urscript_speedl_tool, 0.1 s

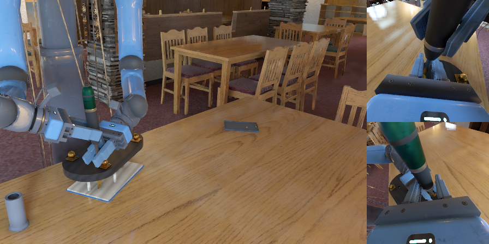R -221 360 788, 80 40 45, 47 5 -88, 37. L -227 437 778, -41 39 -82, -89 2 45, 24. Base. Camera 573, 1 38 92, 100 -3 0

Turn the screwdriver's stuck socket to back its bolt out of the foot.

speedl(in_tool([0.001, -0.007, -0.001, 0.00, 0.00, 0.00]), a=5) # right
rq_move(86) # right
speedl(in_tool([0.012, 0.021, 0.000, -0.59, 0.00, 0.21]), a=5) # left
rq_move(190) # left
set_base([0.000, 0.000, 0.00])
